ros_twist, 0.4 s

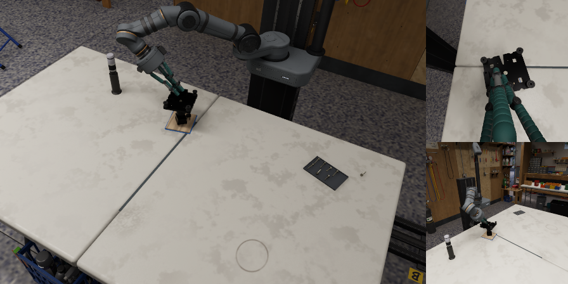R 477 -252 155, -17 64 -75, 75 57 32, 15. Base. Camera 1529 410 1098, -64 -30 -71, -46 89 4

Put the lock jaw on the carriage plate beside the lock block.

twist: {linear: {x: -0.002, y: 0.002, z: -0.019}, angular: {x: -0.01, y: -0.01, z: -0.01}}
gripper: {position: 0.000}
cmd_vel: {linear: {x: 0.000, y: 0.000}, angular: {z: 0.000}}
